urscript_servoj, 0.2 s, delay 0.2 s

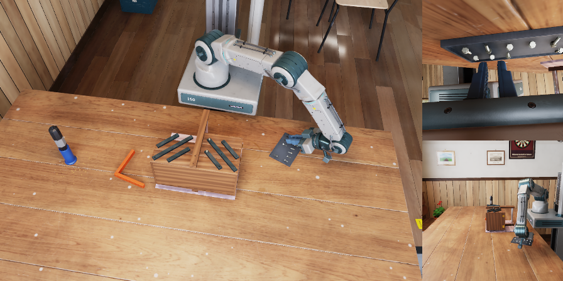R joints -56 68 14 75 -11 94 8, 248 382 788, -34 -75 -57, 91 -41 0, 13. Torso joints 502. Base. Camera 1179 246 1937, -59 -13 -80, -22 98 0
servoj([-0.9786, 1.1790, 0.2413, 1.3164, -0.1857, 1.6431, 0.1341])
rq_move(225)
set_torso([0.502])
set_base([0.000, 0.000, 0.0000])

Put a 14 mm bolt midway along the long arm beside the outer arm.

servoj([-0.9742, 1.1908, 0.2382, 1.3352, -0.1830, 1.6137, 0.1395])
set_base([0.000, 0.000, 0.0003])
